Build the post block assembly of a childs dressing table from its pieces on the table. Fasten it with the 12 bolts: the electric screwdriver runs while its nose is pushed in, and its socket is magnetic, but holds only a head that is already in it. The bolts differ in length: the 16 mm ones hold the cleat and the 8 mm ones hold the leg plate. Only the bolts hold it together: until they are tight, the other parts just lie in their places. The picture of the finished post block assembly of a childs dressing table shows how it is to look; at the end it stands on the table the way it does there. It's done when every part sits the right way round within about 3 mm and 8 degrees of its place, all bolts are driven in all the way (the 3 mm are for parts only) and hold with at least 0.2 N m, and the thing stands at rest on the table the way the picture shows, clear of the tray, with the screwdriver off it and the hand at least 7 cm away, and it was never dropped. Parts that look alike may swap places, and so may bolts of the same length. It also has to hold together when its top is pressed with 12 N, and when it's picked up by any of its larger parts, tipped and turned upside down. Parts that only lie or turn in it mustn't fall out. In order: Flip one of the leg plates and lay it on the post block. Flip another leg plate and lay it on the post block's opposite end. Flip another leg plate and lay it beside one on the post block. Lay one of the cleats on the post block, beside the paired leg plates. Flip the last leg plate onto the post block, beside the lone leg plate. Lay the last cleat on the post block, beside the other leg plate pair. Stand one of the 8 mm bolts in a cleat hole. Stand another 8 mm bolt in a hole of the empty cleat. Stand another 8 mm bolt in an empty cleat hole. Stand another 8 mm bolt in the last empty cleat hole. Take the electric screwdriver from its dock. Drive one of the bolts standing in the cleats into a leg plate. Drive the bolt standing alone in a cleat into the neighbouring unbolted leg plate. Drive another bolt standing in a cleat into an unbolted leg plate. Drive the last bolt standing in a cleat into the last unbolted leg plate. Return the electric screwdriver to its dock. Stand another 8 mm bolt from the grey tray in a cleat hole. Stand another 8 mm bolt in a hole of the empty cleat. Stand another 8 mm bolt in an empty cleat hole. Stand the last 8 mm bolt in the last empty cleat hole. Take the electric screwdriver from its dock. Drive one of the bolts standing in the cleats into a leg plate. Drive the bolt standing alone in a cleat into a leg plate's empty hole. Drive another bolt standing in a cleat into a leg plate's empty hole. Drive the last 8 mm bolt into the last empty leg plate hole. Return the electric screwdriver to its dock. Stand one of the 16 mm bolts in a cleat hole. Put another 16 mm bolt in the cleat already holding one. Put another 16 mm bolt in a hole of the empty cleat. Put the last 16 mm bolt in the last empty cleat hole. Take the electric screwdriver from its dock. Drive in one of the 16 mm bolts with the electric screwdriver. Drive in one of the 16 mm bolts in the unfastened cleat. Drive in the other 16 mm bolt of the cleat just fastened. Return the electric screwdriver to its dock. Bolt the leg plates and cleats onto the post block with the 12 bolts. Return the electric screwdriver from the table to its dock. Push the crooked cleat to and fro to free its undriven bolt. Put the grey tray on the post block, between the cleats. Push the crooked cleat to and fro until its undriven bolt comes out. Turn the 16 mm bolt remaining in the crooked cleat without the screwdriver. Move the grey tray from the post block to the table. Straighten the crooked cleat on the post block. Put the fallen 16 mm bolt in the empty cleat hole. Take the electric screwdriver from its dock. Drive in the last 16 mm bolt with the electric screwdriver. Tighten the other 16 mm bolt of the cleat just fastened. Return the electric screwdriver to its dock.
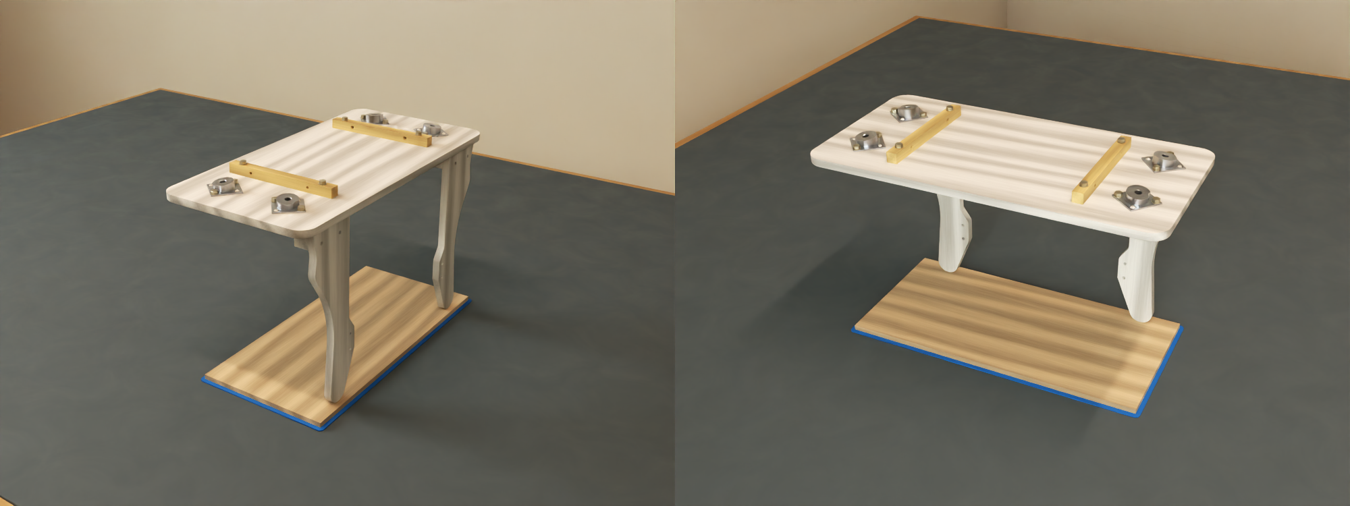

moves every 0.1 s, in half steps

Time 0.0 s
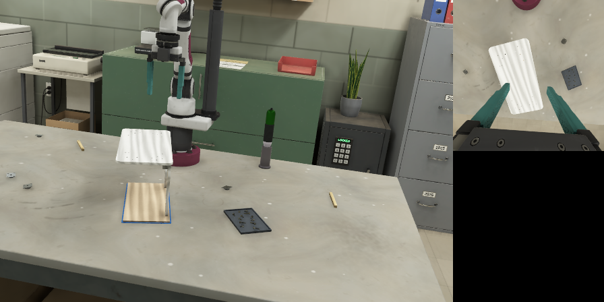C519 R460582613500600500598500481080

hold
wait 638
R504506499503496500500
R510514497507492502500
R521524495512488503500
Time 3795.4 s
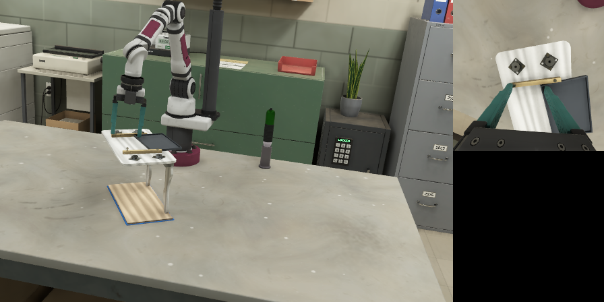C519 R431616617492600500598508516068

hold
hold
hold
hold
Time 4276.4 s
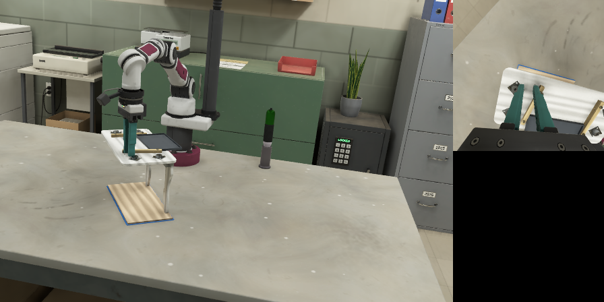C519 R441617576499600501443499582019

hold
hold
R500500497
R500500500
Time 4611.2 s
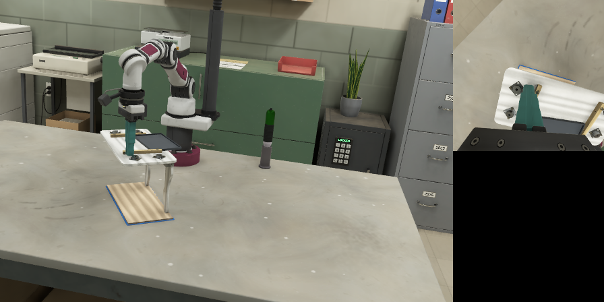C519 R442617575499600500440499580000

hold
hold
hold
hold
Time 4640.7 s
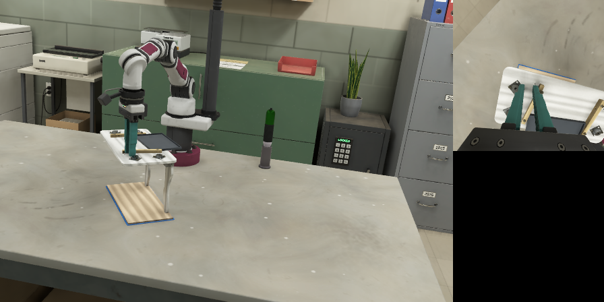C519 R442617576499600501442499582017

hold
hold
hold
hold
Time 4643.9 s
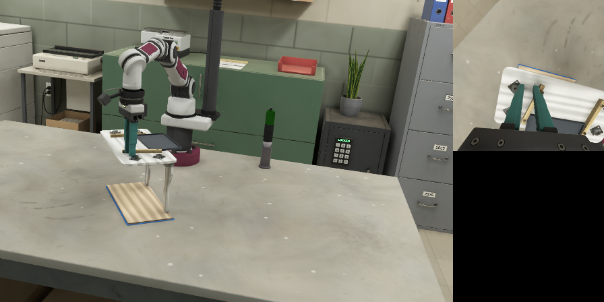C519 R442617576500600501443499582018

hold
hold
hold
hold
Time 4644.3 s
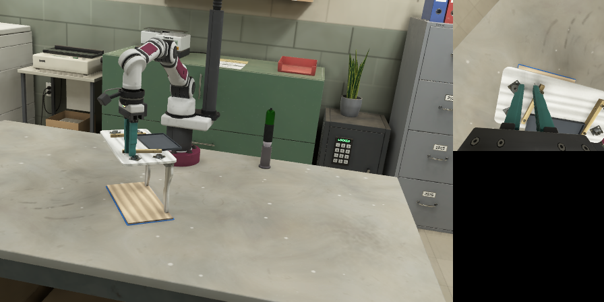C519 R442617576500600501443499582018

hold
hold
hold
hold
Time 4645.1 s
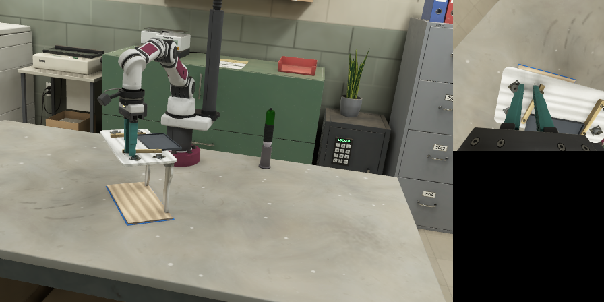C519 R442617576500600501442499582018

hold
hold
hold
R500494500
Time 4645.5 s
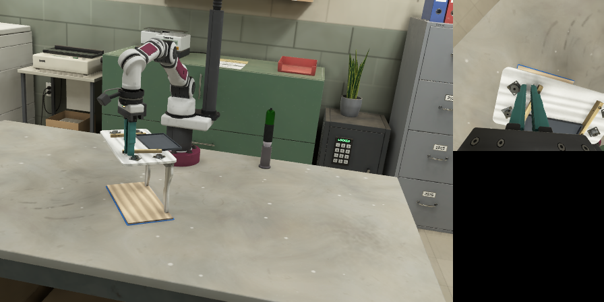C519 R441617577499600501441498580009

R500486500
R500480500
R500478500
R500484500500512500500
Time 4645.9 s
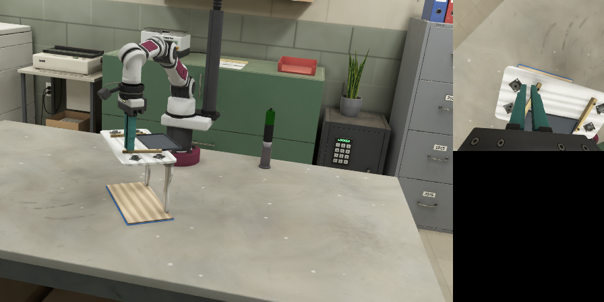C519 R441613577499600501441498581009

R500494500500530500500
R505500496500532500500
R511500492500518500540
R513498490500504500540
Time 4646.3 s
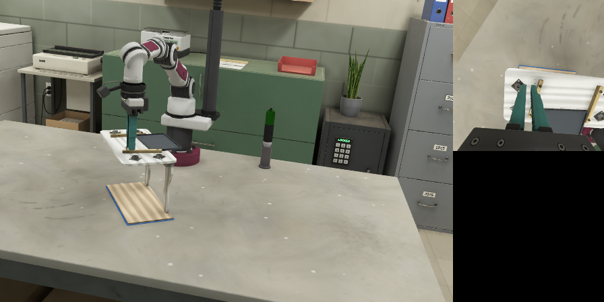C519 R443612575499600501456499590009

R506498495500500500540
R502500499500500500540
R500500500500500500540
R500500500500500500540
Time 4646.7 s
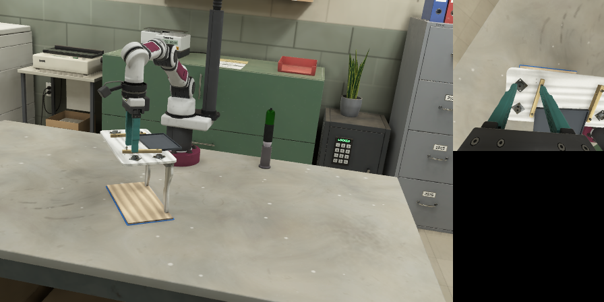C519 R443612575499600501456498590049

R500500500499500498531
hold
hold
hold
hold
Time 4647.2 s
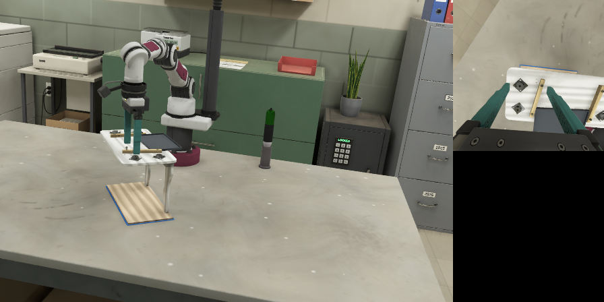C519 R443612575500600501455499590080

R500506500
R500516500
R500520500
R502520499
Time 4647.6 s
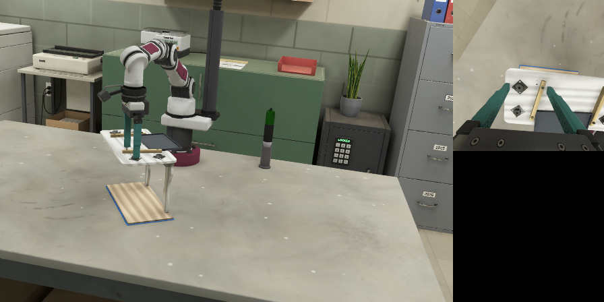C519 R443615575500600501455499590080

R502516499
R500512497
R500508500
hold
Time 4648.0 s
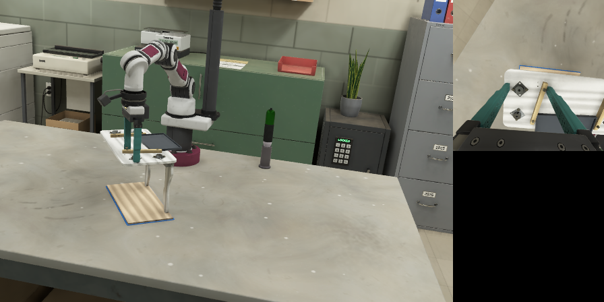C519 R444618575500600501455499590080

hold
hold
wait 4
R500500500501500502492
hold
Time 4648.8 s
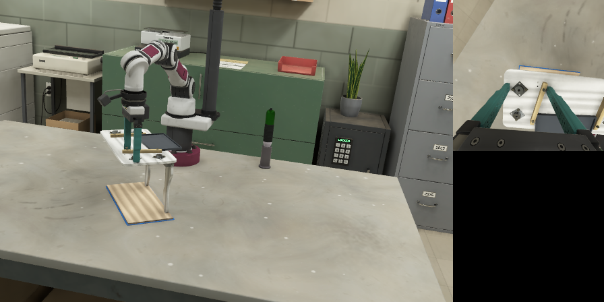C519 R443618575499600501456498590080

hold
hold
R500500500500500500483
hold
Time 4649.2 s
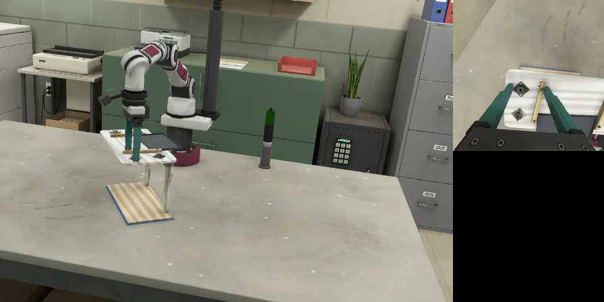C519 R444617574499600501456499590065

R498502501
hold
R498502501500498500500
R500500500
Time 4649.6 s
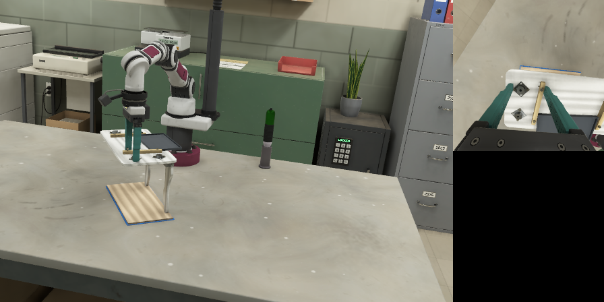C519 R444618574499600501456499590065

R502500499
hold
hold
hold
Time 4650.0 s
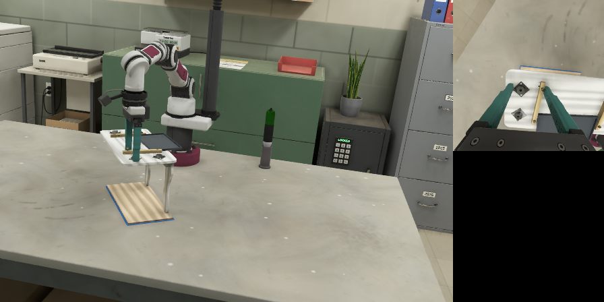C519 R444618574499600501456499590065

hold
hold
hold
hold
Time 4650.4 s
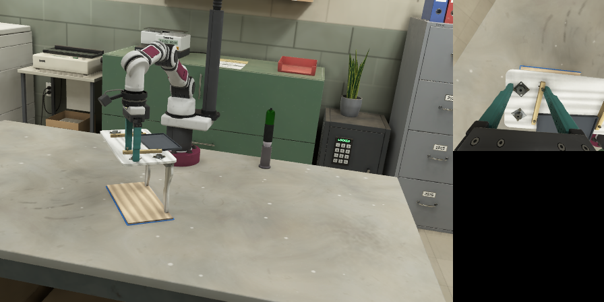C519 R444618574499600501456499590065

hold
hold
hold
R502500499500498500514
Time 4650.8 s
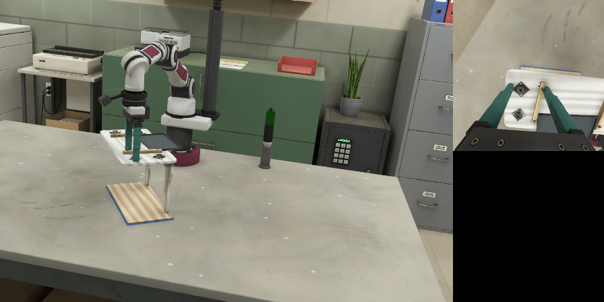C519 R444618574499600501456499590065

R502500499500498500511
hold
hold
hold
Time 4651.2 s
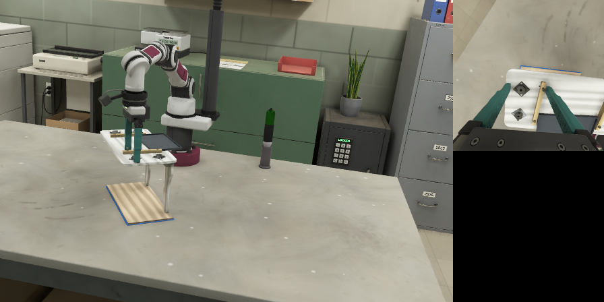C519 R444618574499600501455499589076

R500492500
R500482500
R500476500
R500476500500506500500
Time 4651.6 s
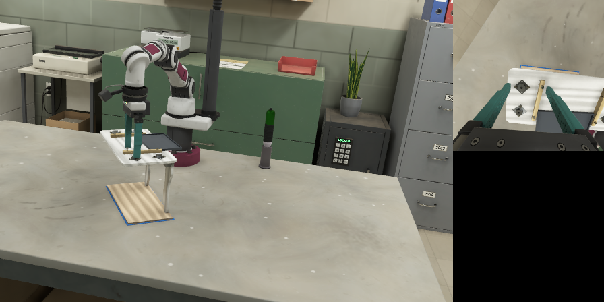C519 R444614574499600501456499590076

R500484500500540500500
R500494500500582500484
R500500500500606500500
R500500500500612500500
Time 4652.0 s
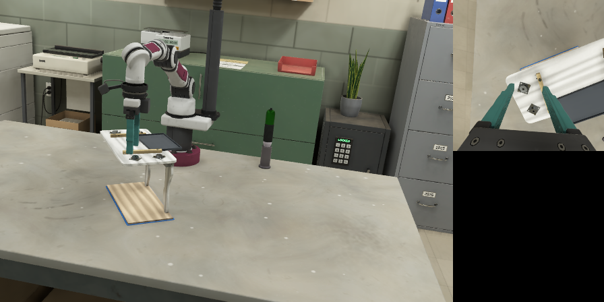C519 R444612574499600500513500599060

R500500500502612499500
R501500504502608499500
R510500527500578500500
R523502555500544500500
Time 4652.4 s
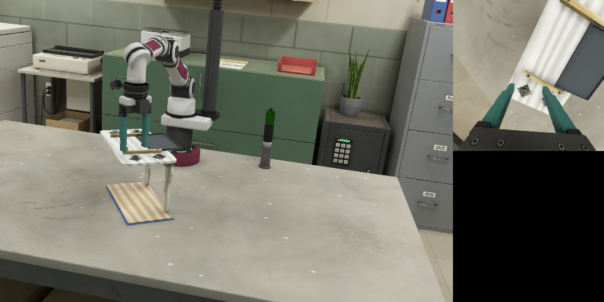C519 R445613576500600501568500573060

R532500573500524500500
R534498582500520500500
R532498586503522500500
R532498586503522500500
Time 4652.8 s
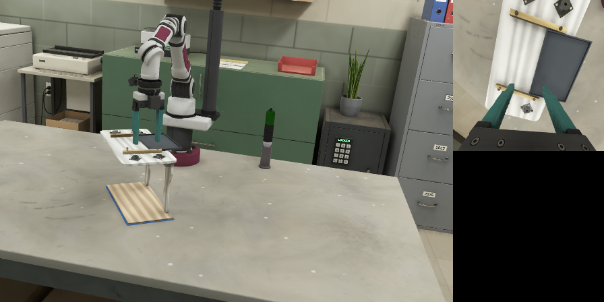C519 R452613595499600500581501558060

R532498586503520500500
R532498586503520498500
R524498567503516498500
R512500533
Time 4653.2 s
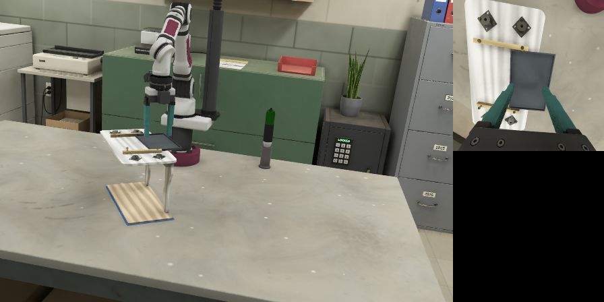C519 R457613610500600499588500547060

R502506509
R500514500
R499518498
R499516498
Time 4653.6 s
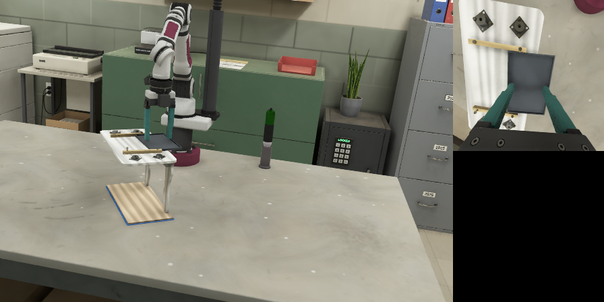C519 R457615610500600500588500548060

R500512500
R500510500
R500506500
hold
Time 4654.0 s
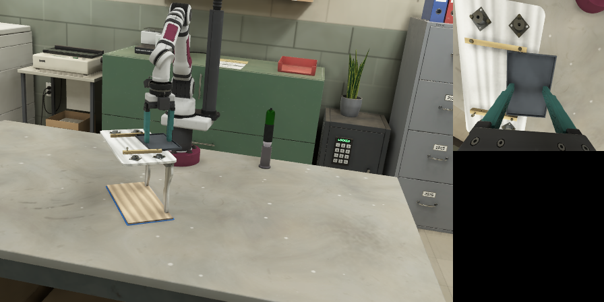C519 R457617610500600501588500548060

hold
R500500500
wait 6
R500500500500500500520
hold
hold
hold
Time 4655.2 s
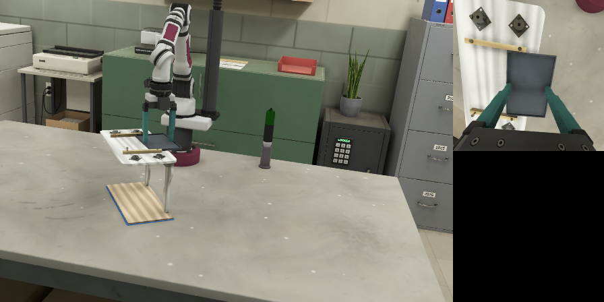C519 R457617610500600501588500548070

hold
hold
hold
hold
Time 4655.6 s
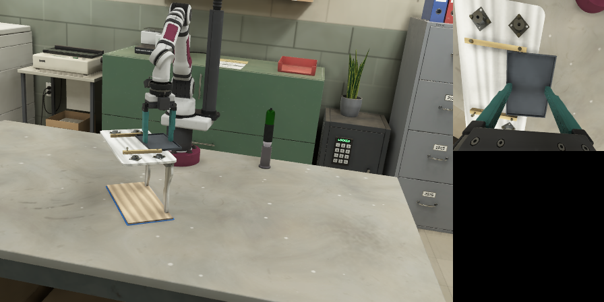C519 R457617610500600501588500548070

hold
hold
hold
hold
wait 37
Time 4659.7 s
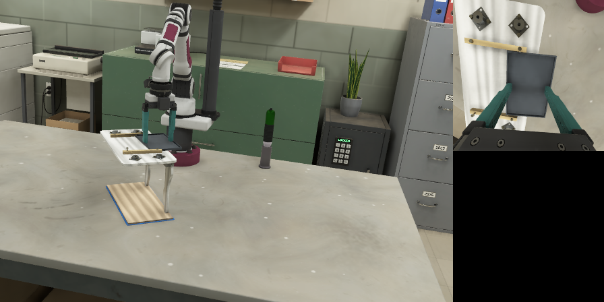C519 R457617610500600501588500548070

hold
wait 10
R499500498500498500500
R499500498500496500500
R498500497500494500500
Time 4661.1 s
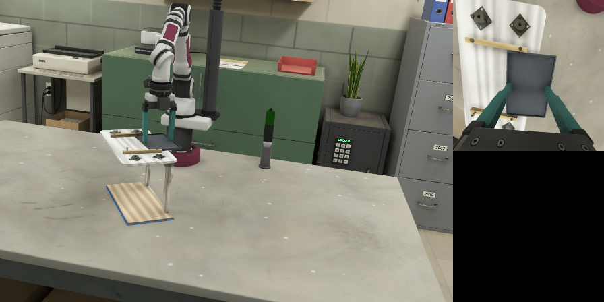C519 R457617610500600501587500549070

R496500498500492500500
R494500499500490500500
R494500499500492500500
R496500498500492500500
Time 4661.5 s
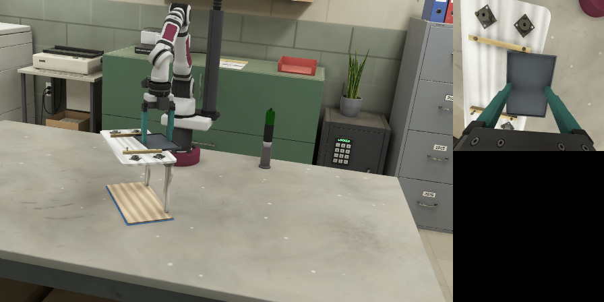C519 R456617610500600501585499552070

hold
hold
hold
hold
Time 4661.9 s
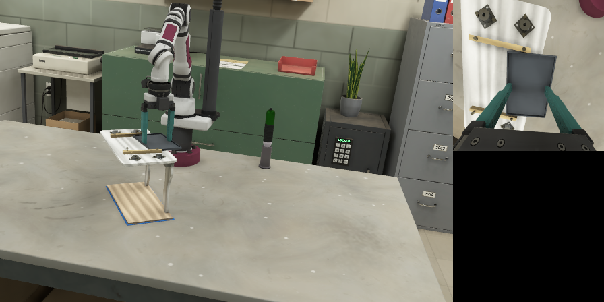C519 R456617610500600501585499552070

hold
hold
hold
hold
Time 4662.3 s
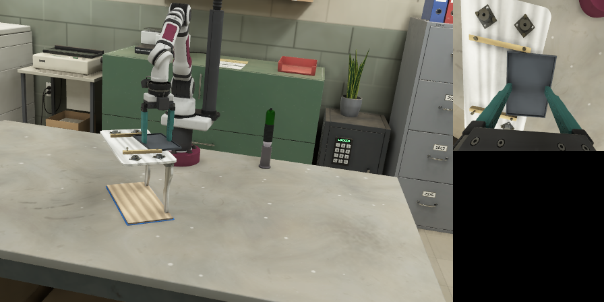C519 R456617610500600501585499552070

hold
hold
hold
R497500500500494500490
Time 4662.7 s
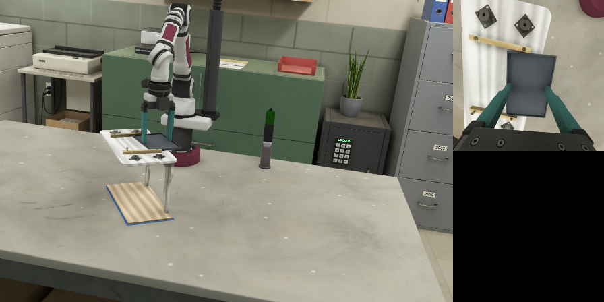C519 R456617610500600501585499552070

hold
hold
hold
R500498500
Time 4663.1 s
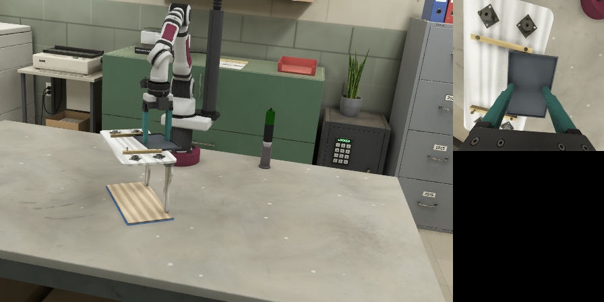C519 R456617610500600501584499554060

R500490500
R500482500
R500478500
R500480500500484500500
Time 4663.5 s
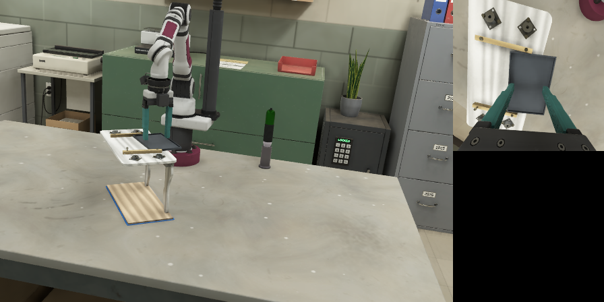C519 R456615610500600501584499555060

R499488498500442500500
R499496498500404500460
R498500501500390500460
R498502501500388500460
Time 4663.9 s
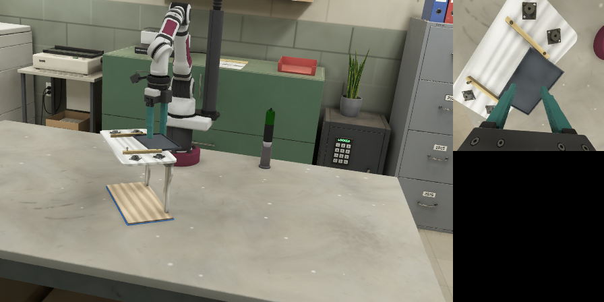C519 R456612610500600501541499591045

R500502500500388500460
R496500488500400500469
R483500460499430498500
R471500434499458498500
